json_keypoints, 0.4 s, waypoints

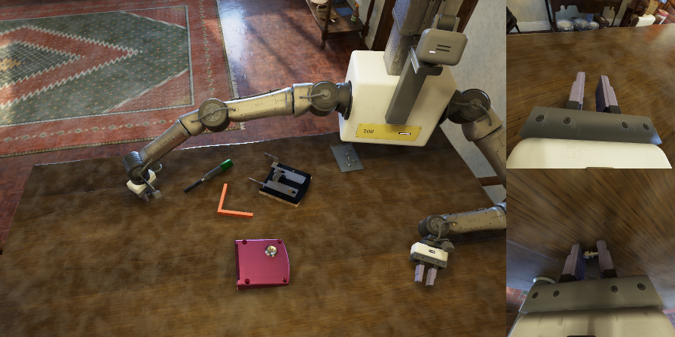R 266 -866 15, 0 -1 -100, 88 -47 1, 24. L 527 105 57, 93 -25 -29, -26 -97 0, 22. Base. Camera 979 -365 1095, -63 -8 -77, -10 99 -1
{"right": {"points": [265.3, -865.2, 135.3, 246.2, -856.2, 15.2, 284.9, -876.6, 15.5]}, "left": {"points": [416.2, 134.3, 91.5, 521.9, 84.7, 56.9, 532.6, 124.8, 56.9]}, "base": [0.0, 0.0, 0.000]}

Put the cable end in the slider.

{"right": {"points": [246.3, -870.3, 211.3, 232.1, -862.9, 91.2, 260.9, -879.0, 91.4]}, "base": [-0.2, 0.0, 0.000]}
